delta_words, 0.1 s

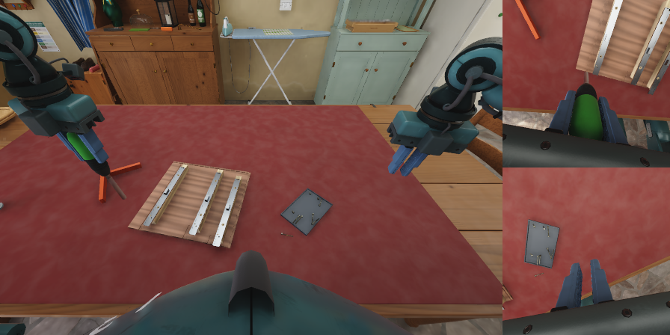R 324 300 299, 1 100 1, 96 0 -29, 14. L -325 261 298, 0 100 0, 99 0 -15, 31. Base. Head 0 45. Camera 531, 0 71 71, 100 0 0

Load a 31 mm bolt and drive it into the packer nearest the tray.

R left 9 down 12 tipaway 0 L up 1 close 30 B500500500 E501500
